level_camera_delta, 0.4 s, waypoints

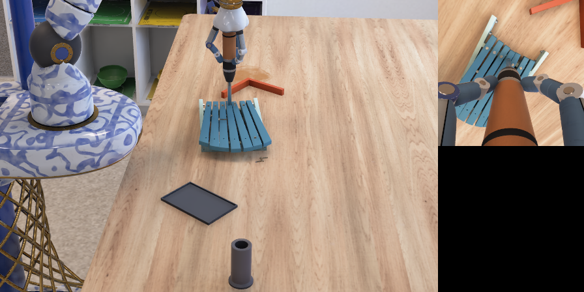R 31 727 1807, 1 100 8, 100 -1 8, 29, tips 0 -26 145, 19 10 144, -17 9 142. Base. Camera 903, 0 48 88, 100 0 0

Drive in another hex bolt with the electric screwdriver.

R501500500500500500485t499518492i484489491m517489489
